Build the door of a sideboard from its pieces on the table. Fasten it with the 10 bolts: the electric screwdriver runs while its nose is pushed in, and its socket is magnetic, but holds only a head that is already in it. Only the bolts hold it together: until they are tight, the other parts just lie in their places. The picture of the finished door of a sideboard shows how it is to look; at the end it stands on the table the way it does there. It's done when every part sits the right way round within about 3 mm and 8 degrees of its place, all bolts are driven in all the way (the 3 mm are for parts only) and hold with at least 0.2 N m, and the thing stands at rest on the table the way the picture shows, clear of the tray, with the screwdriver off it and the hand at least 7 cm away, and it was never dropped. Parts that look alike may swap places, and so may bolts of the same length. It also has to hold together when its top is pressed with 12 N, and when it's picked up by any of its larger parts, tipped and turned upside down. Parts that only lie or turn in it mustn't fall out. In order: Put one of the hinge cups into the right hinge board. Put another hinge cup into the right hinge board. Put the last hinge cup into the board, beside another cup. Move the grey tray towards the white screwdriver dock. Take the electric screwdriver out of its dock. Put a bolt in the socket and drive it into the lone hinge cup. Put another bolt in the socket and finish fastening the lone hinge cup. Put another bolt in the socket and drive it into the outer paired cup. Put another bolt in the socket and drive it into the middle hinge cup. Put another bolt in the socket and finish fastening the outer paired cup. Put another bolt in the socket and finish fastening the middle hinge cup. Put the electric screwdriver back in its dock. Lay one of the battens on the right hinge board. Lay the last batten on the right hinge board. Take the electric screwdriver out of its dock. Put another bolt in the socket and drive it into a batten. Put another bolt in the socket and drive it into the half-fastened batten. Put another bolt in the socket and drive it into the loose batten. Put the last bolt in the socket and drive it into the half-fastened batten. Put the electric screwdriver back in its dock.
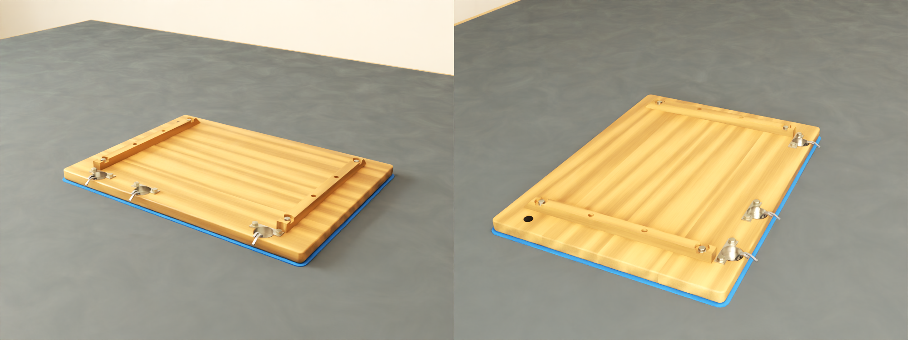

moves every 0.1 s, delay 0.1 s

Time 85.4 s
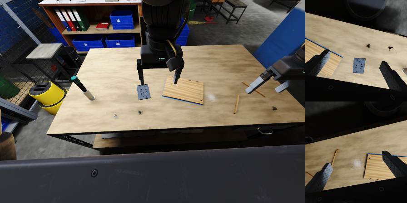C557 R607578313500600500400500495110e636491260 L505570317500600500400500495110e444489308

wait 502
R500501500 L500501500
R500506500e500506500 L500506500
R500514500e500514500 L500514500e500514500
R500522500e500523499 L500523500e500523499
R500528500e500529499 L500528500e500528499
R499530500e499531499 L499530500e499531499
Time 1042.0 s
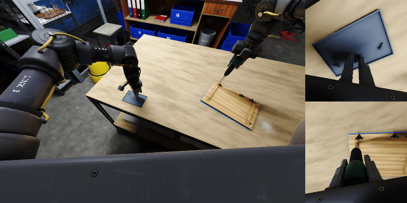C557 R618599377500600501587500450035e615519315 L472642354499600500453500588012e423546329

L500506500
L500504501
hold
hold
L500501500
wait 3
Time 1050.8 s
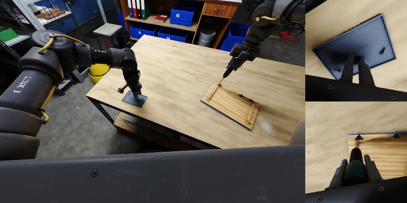C557 R619602377500600501587500450035e616520315 L471644353500600500453500588012e423547329

L504491502500500500505
L507489503
L509489505
L509492505
L506496503
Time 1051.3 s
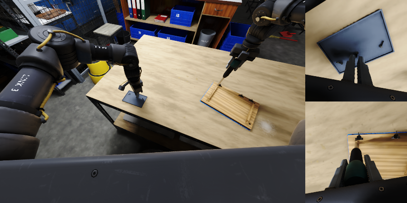C557 R619602377500600501587500450035e616520315 L473639354500600500453499588007e424544329

hold
hold
hold
hold
hold
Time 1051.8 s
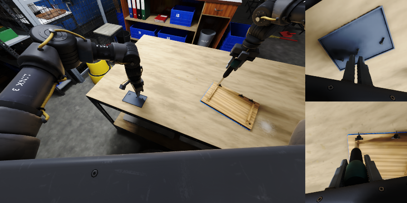C557 R619602377500600501587500450035e616520315 L474639354500600500453500588007e426544329

hold
hold
hold
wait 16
L500503500
R500504499 L499506499499499500500
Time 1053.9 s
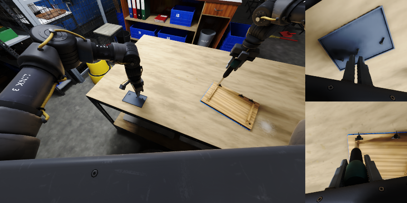C557 R619602377500600501587500450035e616520315 L474639354500600500453500588007e426544329

L498508499499498500500
L499509500
L499509500
R501504499 L500509500
L500507500
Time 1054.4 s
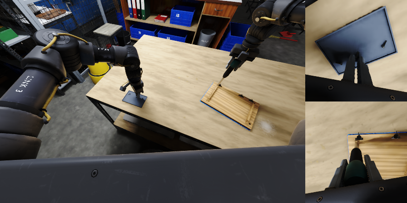C557 R618603377501600501587500450035e616520315 L474643354500600499451500587007e426547329

L500505500
L500503500
R500504500
hold
hold
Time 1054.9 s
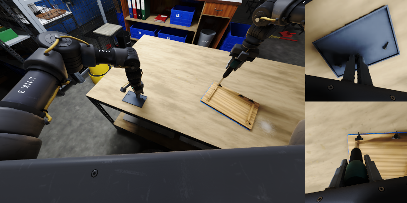C557 R618603377500600501587500450035e616521316 L474644354500600500451500587007e426548330

R501504499 L500502500500500500500
R501504499
hold
R500504500
R500505500
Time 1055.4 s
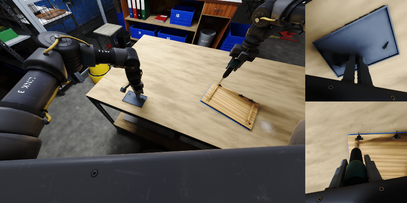C557 R619603377500600501587500450035e616521315 L474644354500600500451500587007e425548330

hold
hold
hold
R501505499499501500500
hold
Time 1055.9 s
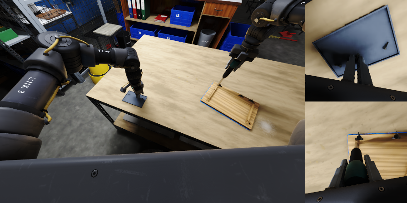C557 R618603377501600501587500450035e616521316 L474644354500600500451500587007e426548330

hold
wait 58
L500502500500500500493
R500503499
R500501499
R500498499
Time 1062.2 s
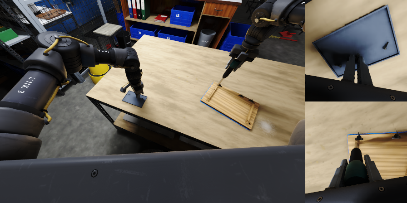C557 R618603377500600501586500449035e616521316 L474644354500600500451500587002e425548330

R500496499
R500494499
R500490499
R500488499
R499489501
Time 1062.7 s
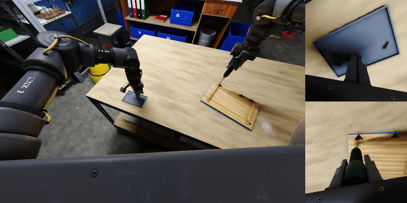C557 R618601376500600500586500449035e615519315 L474644354500600500451500587002e425548329

R500491501
R500493500
R499495500
R499497500
hold
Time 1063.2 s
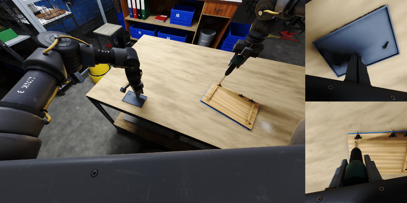C557 R618597376500600500586499449035e614518315 L474644354500600500451500587002e425548329

hold
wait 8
L499501500
L499499500
L499497500
L500493500
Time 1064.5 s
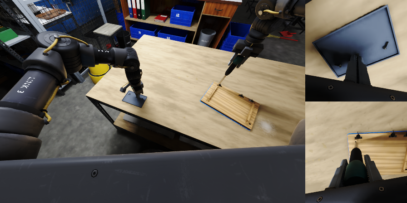C557 R618597376501600500586499449035e614518315 L474644354500600500451500587002e425548329

L500490500500502499500
L502488500501507498500
L504488499502515496500
L506489499504526494500
L508490499507536491500e480488496
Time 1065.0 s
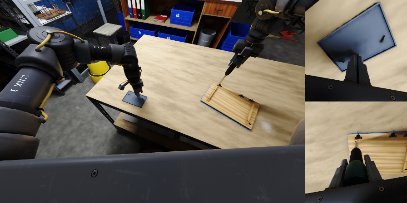C557 R618597376501600500586499449035e614518315 L475639354504600501464500593002e423545329

Re501499498 L510490498510545489500
L512490498513549488500
L513489498515552488500
L512490497518552490500
L512490498522551491500e476496493
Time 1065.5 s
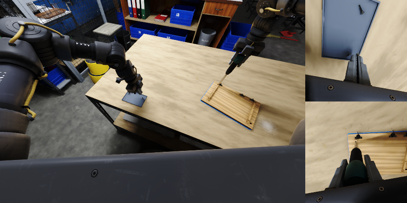C557 R619595376501600500586499449035e613516315 L481632353529595510549476584002e409538326

L512490498524549491500
L513489498527549492500
L513490497530548493500e479502493
L513490497532545494500
L513491497534543494500
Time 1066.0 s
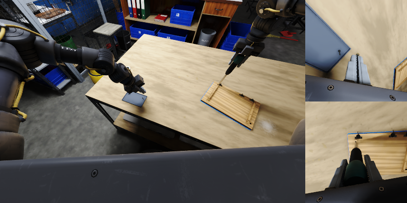C557 R618596376501600500586499449035e614517315 L488628352553583518584446503002e399539322

L513491497536542495500
L513491497539541496500e486510495
L513490497541538497500
L512490497542535497500
L510493497538529498500
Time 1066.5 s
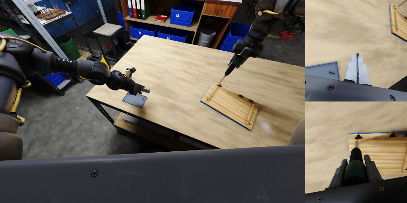C557 R618598376501600500586499449035e614518315 L494625351571566524558464427002e393544321

L508493498532524498500e488522494
Re500500498 L506495498523516499500
L503497498514510499500
hold
L501500499502501500500
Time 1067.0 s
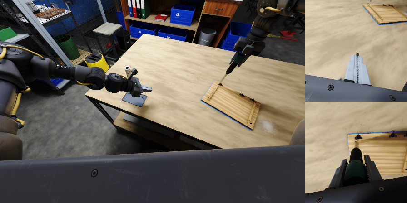C557 R618595376501600500586499449035e613516315 L497620350581553525530500405002e389550318

hold
L500500500
hold
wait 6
R500497499
R500494500
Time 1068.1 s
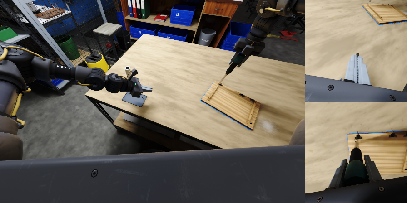C557 R618595376501600500586499449035e613516315 L497620350581553526530500405002e389550318

R497490499500499501500
R492486498
R484484496500497502500
R473483494500495503500
R463483492499493504500
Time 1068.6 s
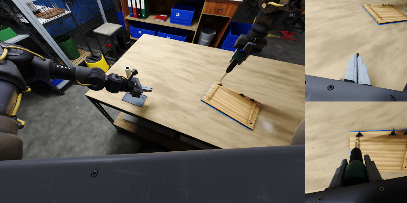C557 R614590376498600500588501452035e613512313 L497620350581553526530500405002e389550318

R453485490498492505500
R448487489499491506500e495487497
R445489489499491506500e493485496
R445489488499491507500
R445490488499490507500
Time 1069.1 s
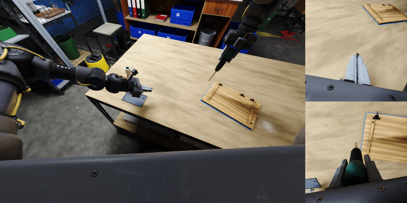C557 R593584371491600498593508464035e611507312 L497620350581553526530500405002e389550318

R445490489499490507500
R445490489499490507500
R445489489500491507500
R446489488500491507500e489495504
R446489488500491507500
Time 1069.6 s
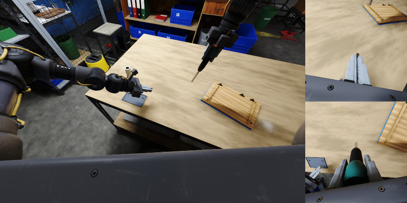C557 R566580366481598494596518479035e607505313 L497620350581553526530500405002e389550318

R445489488500491507500
R445490488500491507500
R445490489501490507500
R447490490501491507500
R449491490501491507500
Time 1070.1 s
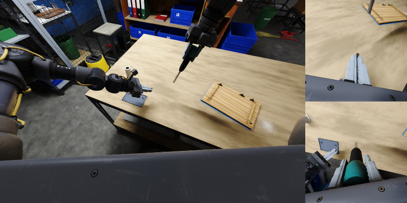C557 R539575360471595491596529495035e599504317 L497620350581553526530500405002e389550318

R455494491501493507500
R463497492501494505500
R473501494500496504500
R483504496
R491505498
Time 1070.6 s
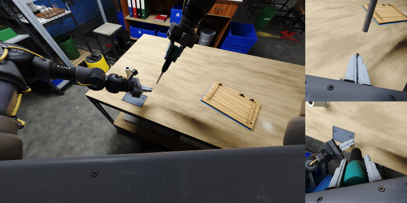C557 R517573356463592488592538507035e591507322 L497620350581553526530500405002e389550318

R497503499
R499501499
hold
hold
hold
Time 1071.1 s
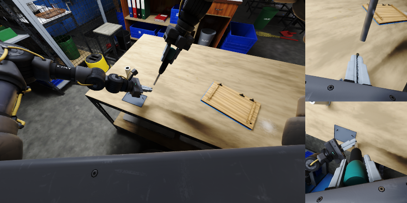C557 R515575356463592488592538507035e590507322 L497620350581553526530500405002e389550318

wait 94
R499501500
R498505499
R496510498
R494513498
R494512498
R496510498
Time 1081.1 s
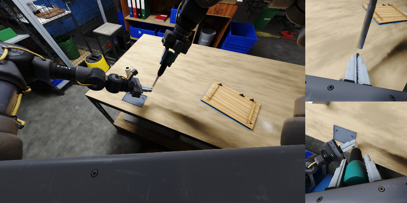C557 R513580355463592488592538507035e589511324 L497620350581553526530500405002e389550318

R498505498
R499503499
R499501500
R499501500
R500500499
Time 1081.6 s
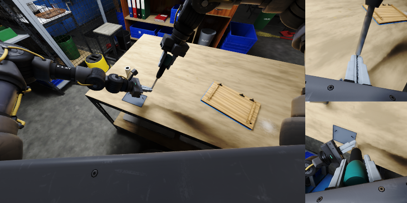C557 R512582355463592488592538507035e589512325 L497620350580554526530500405002e389550318

hold
hold
R500499499
hold
R499499500501498500500
R500499500504491501500
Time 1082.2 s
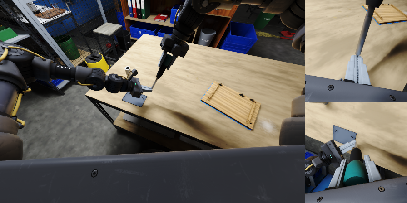C557 R512582355463592488592538507035e589512325 L497620350580554526530500405002e389550318

R501500500507482503500
R501500499510476504500
R500499499510475503500
R499498499510475503500
R499498500510475503500
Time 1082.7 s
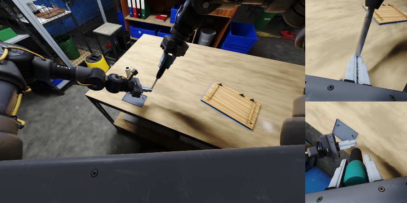C557 R512583355462592488584539538035e589511324 L497620350581553526530500405001e389550318

R500499500510474504500
R501499500510475504500
R501499500510475504500
R501499499510475503500e498491496
R500498499511475503500
